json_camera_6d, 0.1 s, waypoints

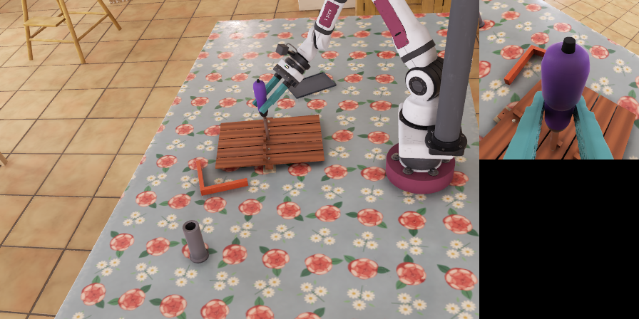R 58 -152 1434, -65 74 15, -46 -55 70, 29. Camera 959, -14 -76 -64
{"arm": {"position": [0.058, -0.152, 1.434], "rotation": [-0.604, -0.389, -0.696, -0.456, -0.547, 0.702], "gripper": 0.029}}

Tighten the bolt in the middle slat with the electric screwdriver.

{"arm": {"position": [0.061, -0.151, 1.438], "rotation": [-0.601, -0.394, -0.695, -0.456, -0.545, 0.704], "gripper": 0.020}}
